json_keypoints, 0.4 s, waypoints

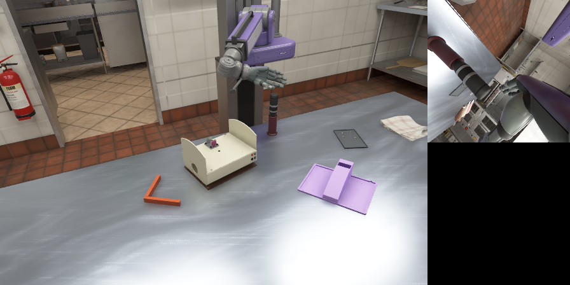R 519 -147 234, 84 50 -21, -54 80 -26, 93, tips 15 -10 122, 21 103 119, 4 105 123, -13 107 119, -28 102 98. Base. Camera 1527 -781 711, -80 27 -53, 35 93 -6
{"arm": {"points": [417.9, -207.0, 259.4, 549.3, -191.8, 249.0, 487.8, -101.4, 219.9], "thumb": [15.4, -10.0, 121.8], "index": [21.4, 103.0, 119.2], "middle": [3.8, 104.6, 122.8], "ring": [-12.7, 106.6, 119.2], "little": [-28.2, 101.6, 98.4]}, "base": [0.0, 0.0, 0.000]}

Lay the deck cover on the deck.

{"arm": {"points": [433.1, -212.0, 275.5, 563.6, -189.4, 284.4, 503.7, -107.5, 234.3], "thumb": [15.4, -10.2, 121.7], "index": [21.3, 103.2, 119.0], "middle": [3.9, 104.7, 122.7], "ring": [-12.7, 106.9, 119.5], "little": [-28.1, 101.4, 98.7]}}
